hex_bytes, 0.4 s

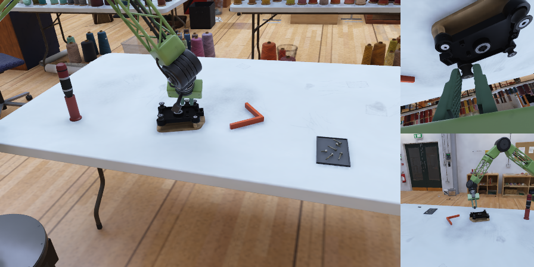R -82 559 1127, -2 78 63, -99 -8 7, 20. Base. Camera 653, -3 52 85, 100 7 0

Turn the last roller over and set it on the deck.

9216C18F586D722748E5A800800800
